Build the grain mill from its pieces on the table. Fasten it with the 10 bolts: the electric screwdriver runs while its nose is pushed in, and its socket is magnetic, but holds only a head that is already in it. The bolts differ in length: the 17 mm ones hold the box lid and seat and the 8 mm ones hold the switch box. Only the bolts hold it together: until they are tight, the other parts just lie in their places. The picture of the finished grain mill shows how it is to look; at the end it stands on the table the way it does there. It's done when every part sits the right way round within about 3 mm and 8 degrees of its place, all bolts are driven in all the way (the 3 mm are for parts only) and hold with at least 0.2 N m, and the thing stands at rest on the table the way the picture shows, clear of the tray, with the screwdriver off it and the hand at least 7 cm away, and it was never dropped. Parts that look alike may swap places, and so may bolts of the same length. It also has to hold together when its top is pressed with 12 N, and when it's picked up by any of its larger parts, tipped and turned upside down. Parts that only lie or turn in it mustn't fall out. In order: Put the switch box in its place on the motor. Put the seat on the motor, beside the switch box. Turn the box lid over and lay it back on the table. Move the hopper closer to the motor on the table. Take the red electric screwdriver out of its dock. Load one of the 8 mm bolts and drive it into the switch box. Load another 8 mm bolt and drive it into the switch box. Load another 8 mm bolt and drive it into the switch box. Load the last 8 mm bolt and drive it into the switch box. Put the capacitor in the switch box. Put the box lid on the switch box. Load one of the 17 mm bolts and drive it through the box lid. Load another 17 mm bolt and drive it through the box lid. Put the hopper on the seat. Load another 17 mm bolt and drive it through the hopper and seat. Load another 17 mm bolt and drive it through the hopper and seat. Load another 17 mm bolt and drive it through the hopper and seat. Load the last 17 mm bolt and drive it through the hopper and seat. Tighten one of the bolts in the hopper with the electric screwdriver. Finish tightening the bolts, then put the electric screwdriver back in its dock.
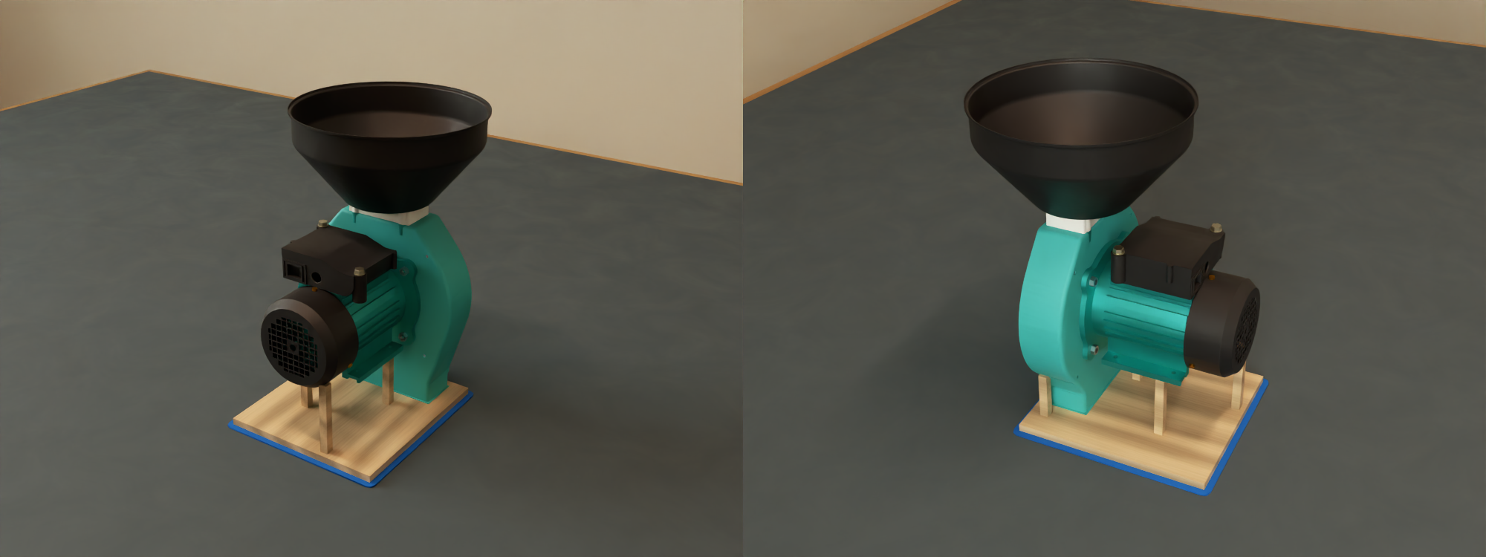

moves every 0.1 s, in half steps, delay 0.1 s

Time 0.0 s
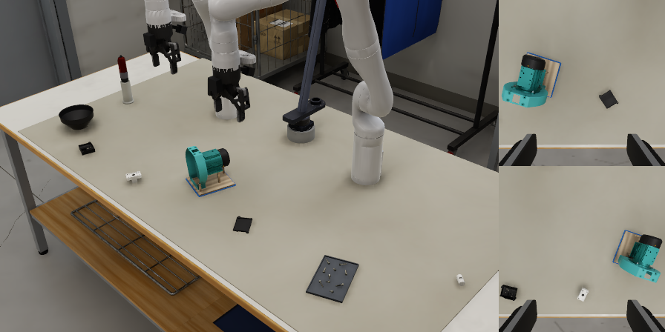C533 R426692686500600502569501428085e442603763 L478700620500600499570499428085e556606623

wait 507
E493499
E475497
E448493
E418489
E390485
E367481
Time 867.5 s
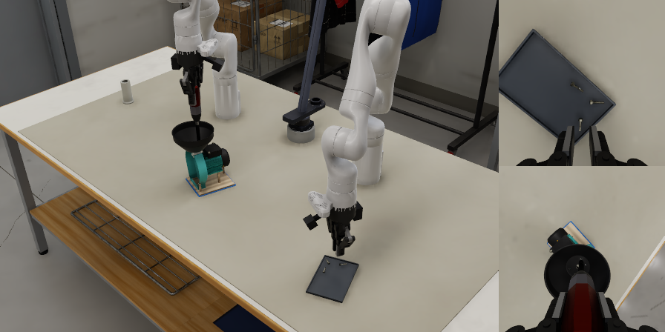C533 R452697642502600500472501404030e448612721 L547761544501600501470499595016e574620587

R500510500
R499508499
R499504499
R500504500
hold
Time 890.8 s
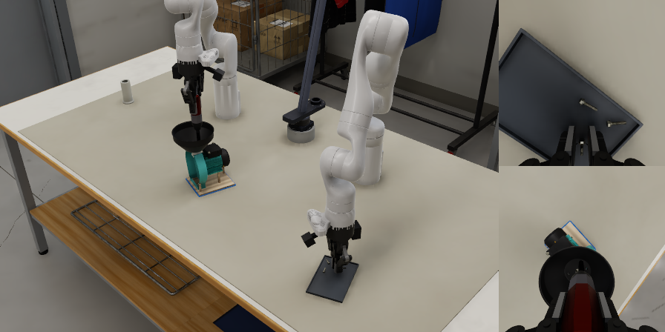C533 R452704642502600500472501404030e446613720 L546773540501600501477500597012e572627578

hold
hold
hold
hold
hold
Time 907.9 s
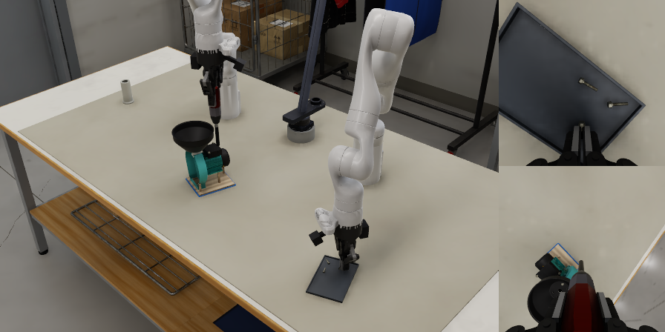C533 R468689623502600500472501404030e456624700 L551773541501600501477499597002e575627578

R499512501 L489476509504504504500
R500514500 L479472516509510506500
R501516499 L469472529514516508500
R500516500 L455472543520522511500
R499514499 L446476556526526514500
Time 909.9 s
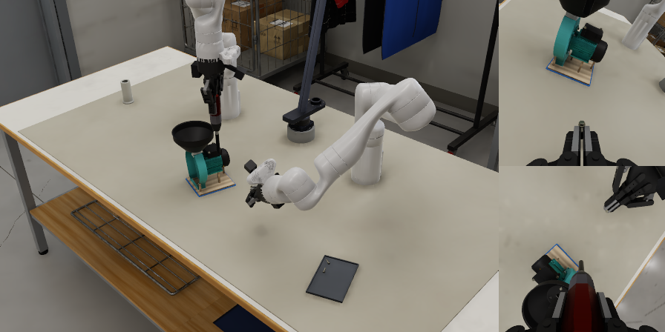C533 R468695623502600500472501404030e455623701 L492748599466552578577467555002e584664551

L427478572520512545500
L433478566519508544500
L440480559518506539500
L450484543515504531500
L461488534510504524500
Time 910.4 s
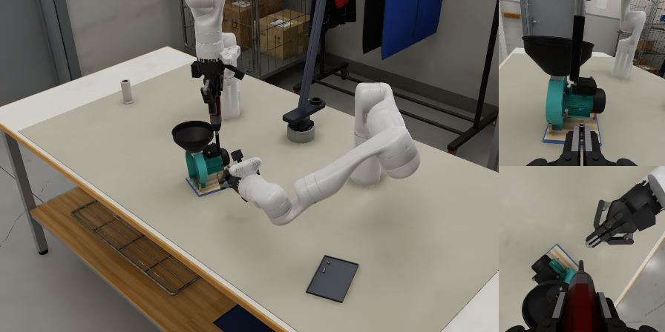C533 R468695623502600500472501404030e455623701 L474742616461523589590491542002e578691544

L475492523507500515500
L489496511
hold
L501500499500500500500
hold
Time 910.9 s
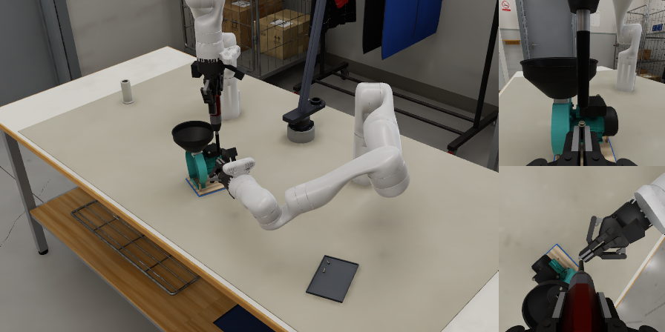C533 R468695623502600500472501404030e455623701 L468740622460513591591500541002e574701544

L500500500
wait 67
L500498500
L500496500
L500492500
L501490499
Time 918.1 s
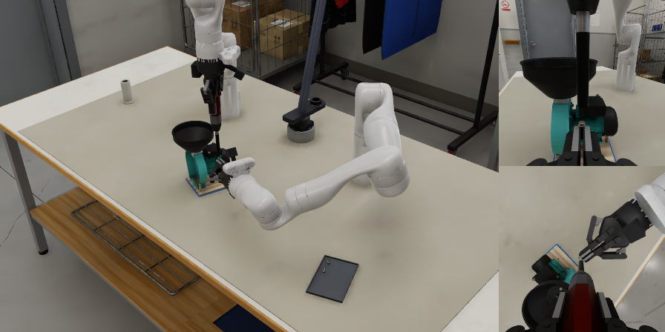C533 R468695623502600500472501404030e455623701 L468740622460513591591500541002e574700544

L501486499
L501484499
L500484500
R500498500500502500500 L500488500
R500498500500506500500 L500490500
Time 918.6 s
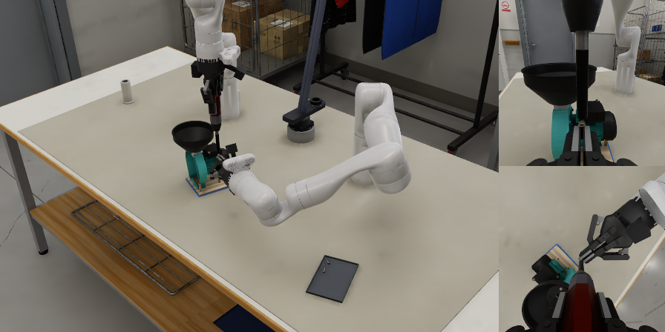C533 R468695623502600500472501404030e455624701 L468736621460513591591500541002e575698544

R500498500500510500500
R500498500500518500500 L500496500
R500498500500524500500
R500498500500530500500
R500498500500534500500
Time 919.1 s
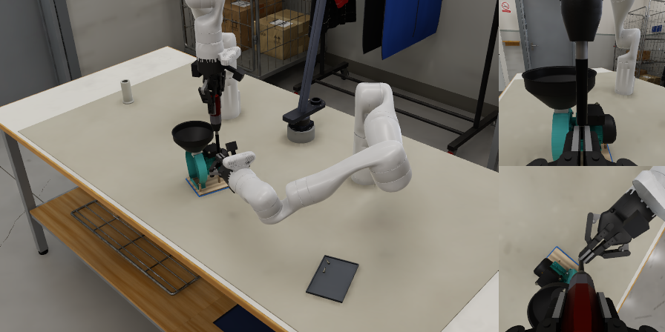C533 R467695623502600500460501408030e455623701 L468735621460513591591500541002e575697544

R500496500500536500500
R500496500500536500500
R500496500500536500500
R501498501500536500500
R501498501499536501500
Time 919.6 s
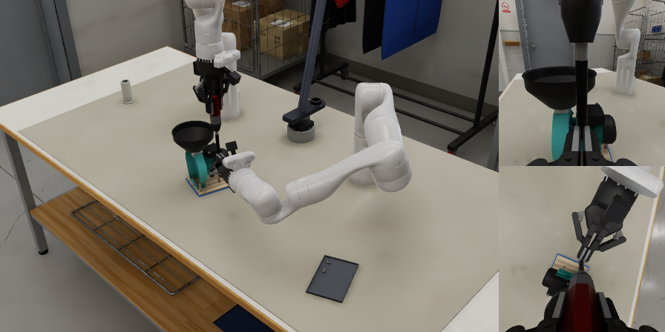C533 R467695624502600500433501425030e457623701 L468735621460513591591500541002e575697544

R501498501499536501500
R500496500500536500500
R499496499501536499500
R500498500500536500500
R501498501499536501500
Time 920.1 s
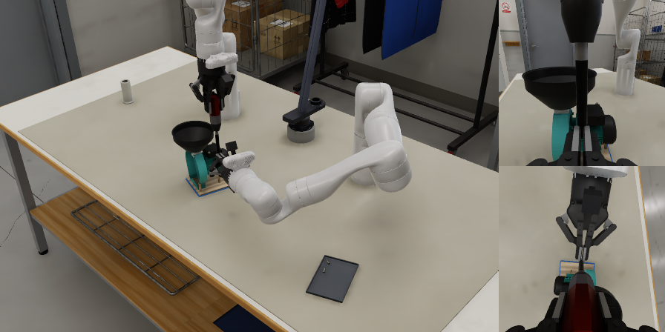C533 R468695624502600499413501451030e459623701 L468735621460513591591500541002e575697544

R500496500500534500500
R500496500500534500500
R500498500499532499500 L500500500
R500496500500524500500 L500498500
R500498500500514500500
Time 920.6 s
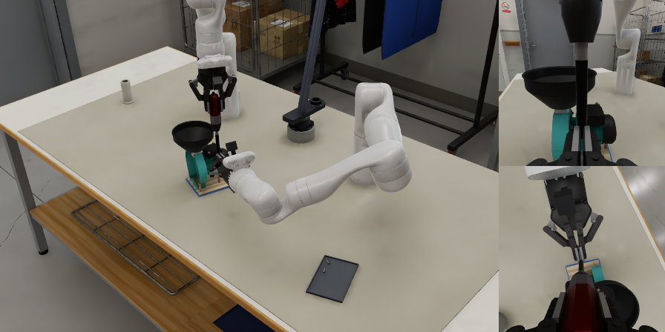C533 R468695624501600498402500481030e461622702 L468735621460513591591500541002e575697544

R500498500 L500496500
R500498500500498500500
R500500500500494500500
R500500500500494500500
R500500500500496500500
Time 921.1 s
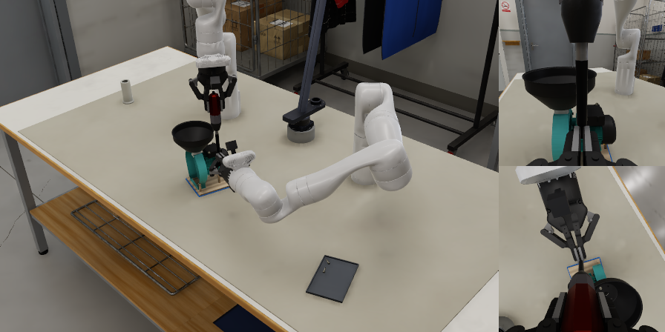C533 R468695624501600498401500485030e461622702 L468734621460513591591500541002e575696544

hold
hold
hold
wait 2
Le504516499
hold
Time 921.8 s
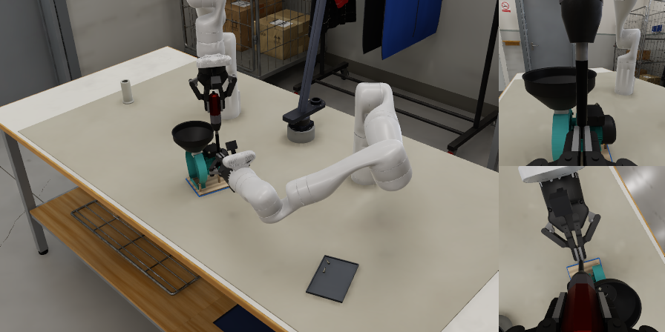C533 R468695624501600498401500483030e461622702 L468734621460513591591500541002e575696544

L500500500
hold
hold
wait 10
L500498500500500500507
hold
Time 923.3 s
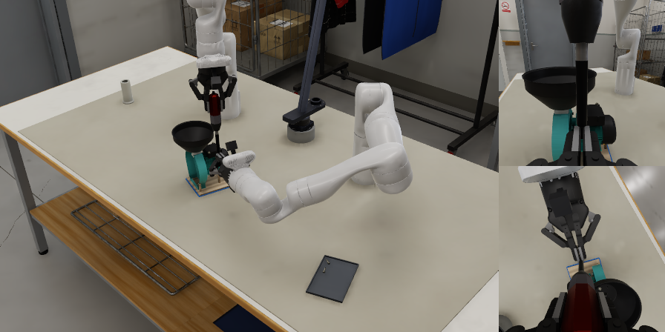C533 R468695624501600498401500483030e461622702 L468734621460513591591500541002e576698544

L500500500500500500514
L500500500500500500503
L500502500500500500490
hold
hold
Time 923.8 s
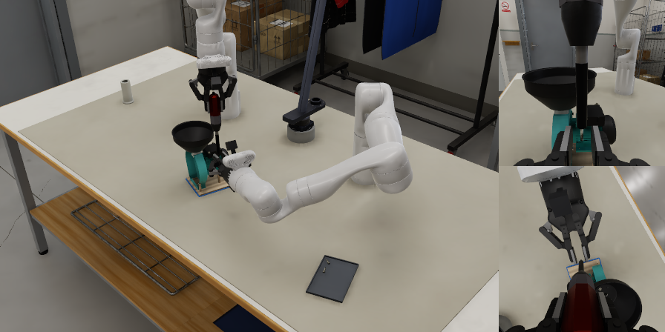C533 R468695624501600498401500483030e461622702 L468734621460513591591500541011e575698544

hold
L501500499
L506498491
R500496500 L511498480
R500490500500498500500 L518500467496500499500
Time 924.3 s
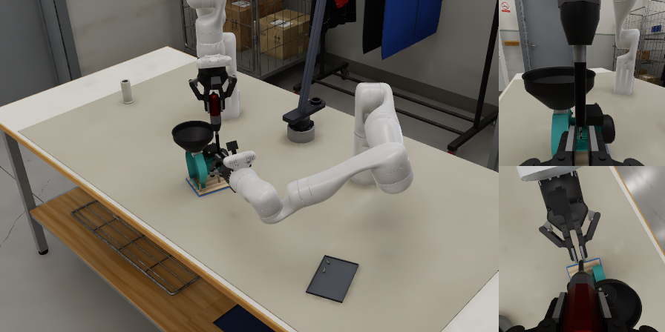C533 R468695624501600498401500483030e461622702 L469734620460513591591500540011e576698544

R497482503500496500500 L529504459491498494500
R493470507500490500500 L542508446484498490500
R485458513500480500500 L553514437477498486504
R473444522500470500500 L560522430470496482500
R466440529500460500500 L565526430466494481500
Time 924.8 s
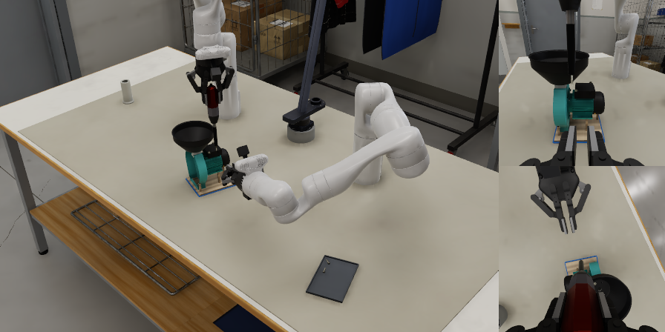C533 R466688626501600498404500473030e460621703 L479736607460528587590498542012e584688544

R461440537499450499500e465480533 L573528431463496478497
R460448544500444500500e450482537 L574526432463496478500
R458464546500446500500 L568524438467496479500
R462478542501450499500 L560522444469496481500
R464490540501452499500e464486537 L556522448470496482500
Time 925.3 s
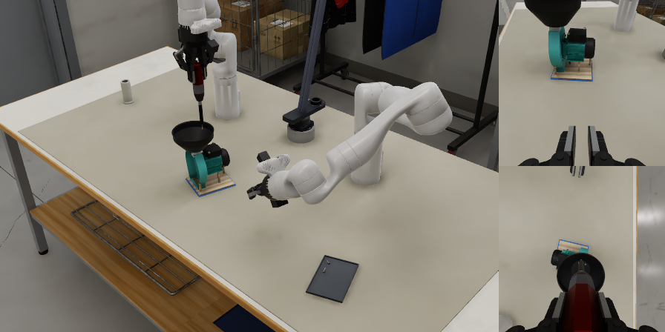C533 R455676636502600498426500433030e451617712 L497744590464560572588496548013e595664552

R462498539500452500500 L556522445469496481500
R464508537500452500500 L559524440469496481500
R467522534500456500500 L561524437464496479505
R471536530500462500500 L571530430463494478503
R479548524500470500500 L573528428461494476500
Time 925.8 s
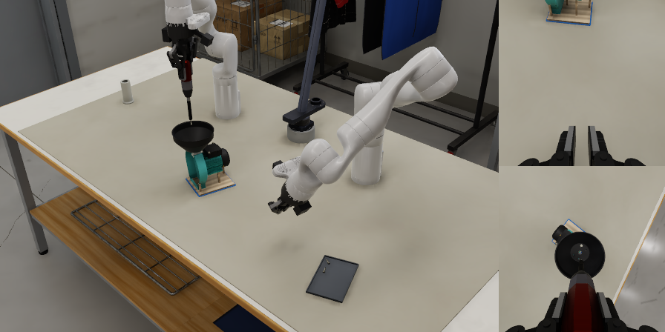C533 R446679645502600499460500408030e443612723 L513750574474583549585495553013e597647561

R485556519500480500500 L577528427461494476500
R492556511500490500500e483500512 L574526427460496475500
R496550504 L577526427460496475500
R500540500 L568522435463496478500
R500530500500500500500 L561520443467494482500
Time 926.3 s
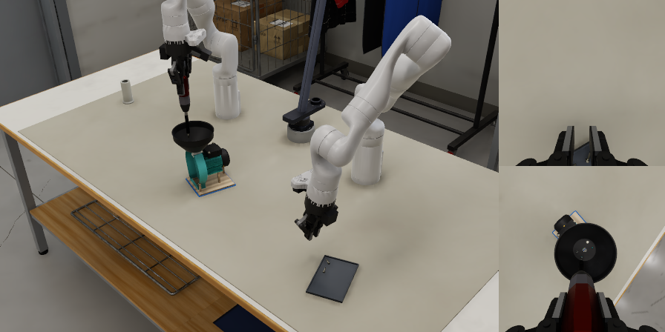C533 R443693648502600499472500404030e439611728 L533758555491598517581497558016e595632573

R500516500 L543516456474496486504
L535510467480498489500
L518506484489500492500
hold
L499500501499500499497
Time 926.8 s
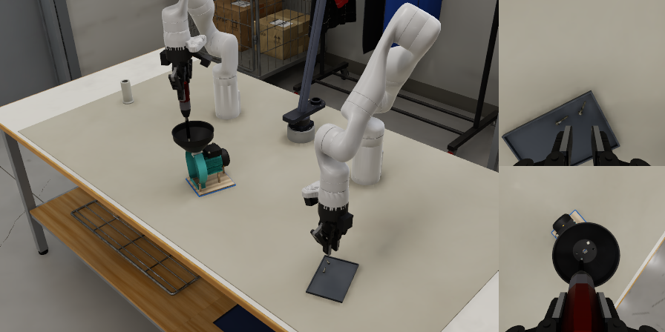C533 R443696649502600499472500404030e439611728 L542761546501600500579499561020e589626579

hold
hold
hold
hold
hold
hold
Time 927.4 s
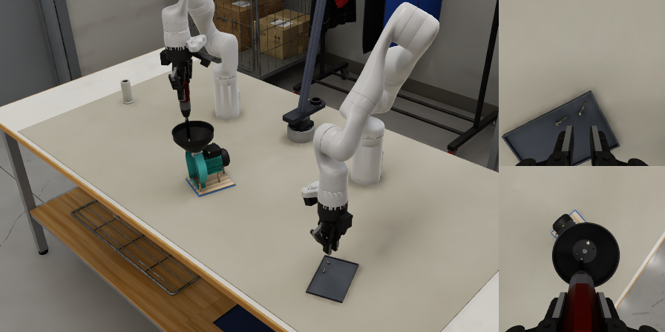C533 R443696648502600499472500404030e439611728 L542761546501600499579499561017e589626579

hold
hold
hold
hold
hold
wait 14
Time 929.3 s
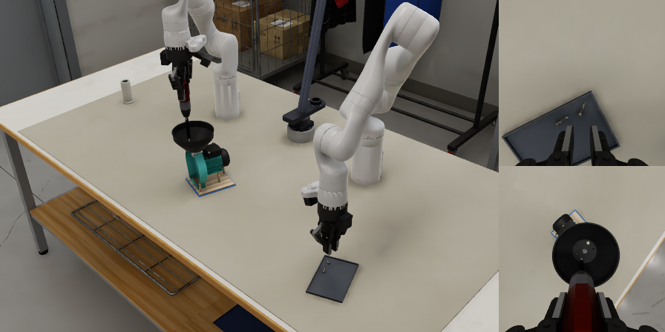C533 R443696648502600499472500404030e439611728 L542761546501600499579499561017e589626579

hold
hold
hold
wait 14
R499500499
R499504499
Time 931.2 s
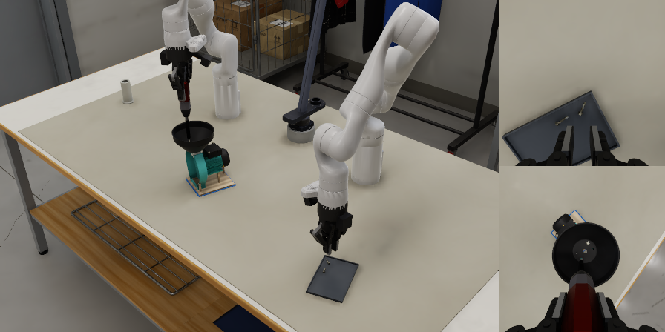C533 R443696648502600499472500404030e439611728 L542761546501600499579499561017e589626579

R500506497
R501508499
R501508499
R500510500
R500508500
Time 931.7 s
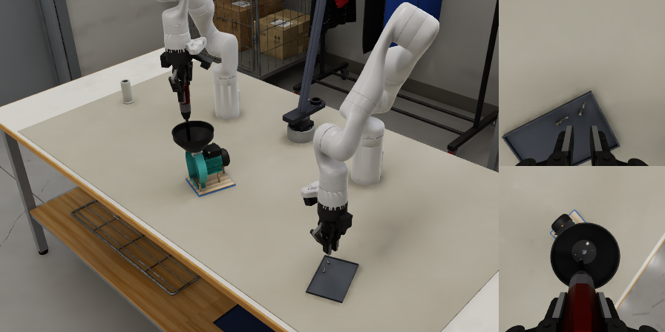C533 R443698648502600499472500404030e438612728 L542761546501600499579499561017e589626579

R500506500
hold
R500500500
R500500500
hold
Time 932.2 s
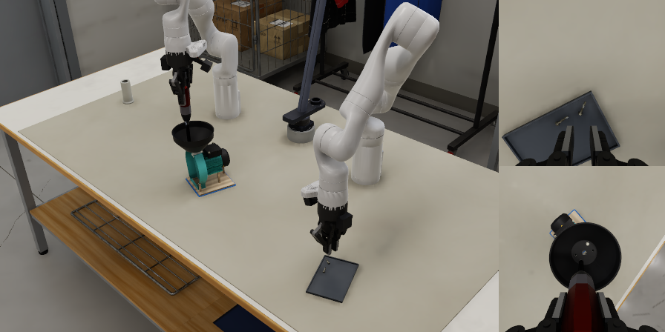C533 R443700648502600499472500404030e438612727 L542761546501600499579499561017e589626579

hold
hold
Re508498500
hold
hold
hold
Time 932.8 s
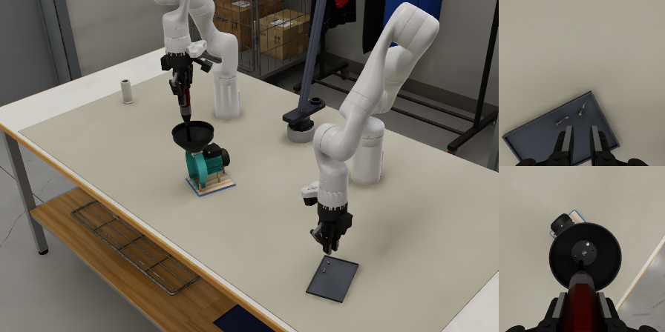C533 R443700648502600499472500404030e439612727 L542761546501600499579499561017e589626579

hold
hold
hold
hold
hold
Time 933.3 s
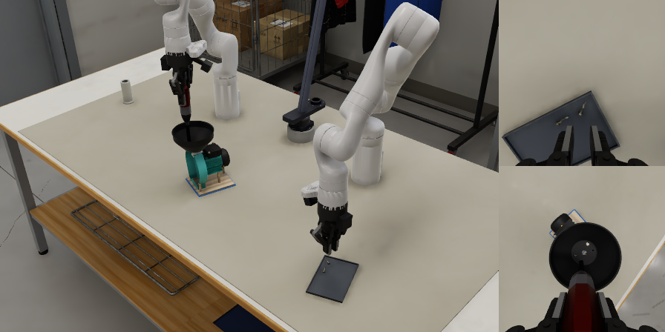C533 R443700648502600499472500404030e439611727 L542761546501600499579499561017e589626579

hold
hold
hold
hold
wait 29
R500500500
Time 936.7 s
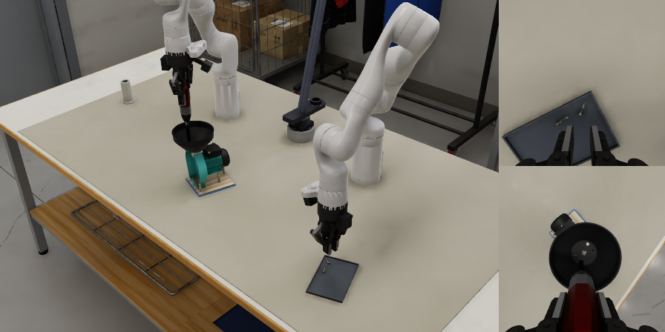C533 R443700648502600499472500404030e439612727 L542761546501600499579499561017e589626579

R500502500
R500504500
R500508500
R500510500
R500510500
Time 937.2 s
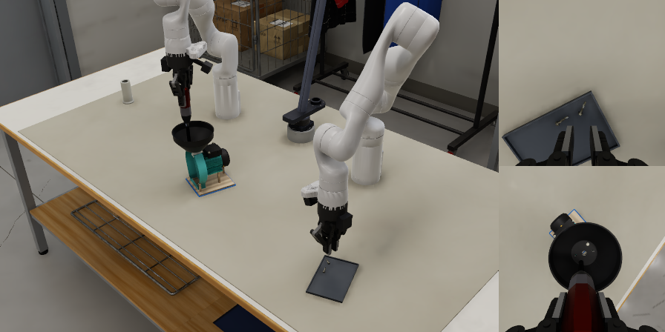C533 R443701648502600499472500404030e439612727 L542761546501600499579499561017e589626579

R499512499
R500514500
R500514500
hold
hold
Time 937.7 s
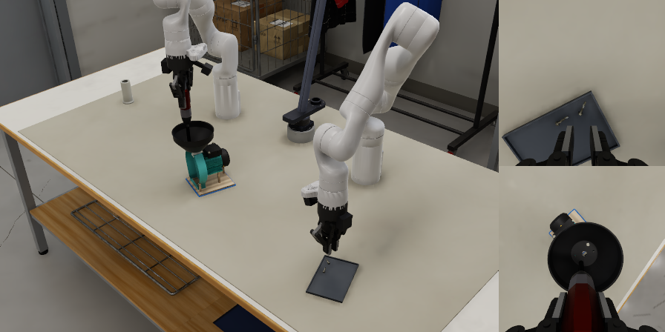C533 R443702648502600500472500404030e439612727 L542761546501600499579499561017e589626579

hold
hold
hold
hold
hold
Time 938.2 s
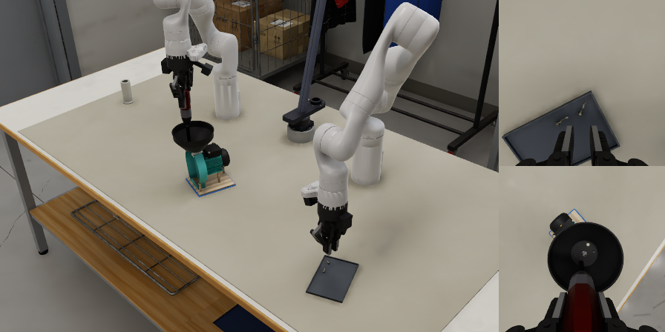C533 R443702648502600500472500404030e439612727 L542761546501600499579499561017e589626579

hold
L500502500
L500506500
R500510500 L500512500500500500503
L499518499500500500503
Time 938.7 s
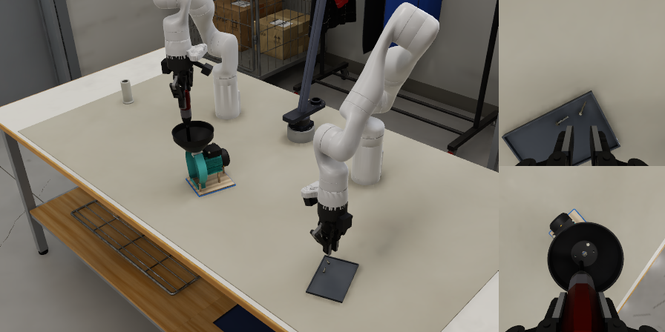C533 R443702648502600500472500404030e439612727 L542762546501600499579499561017e589626579

L500524497500500500496
L501530499
L501532499500500500492
L499528499
L500524497
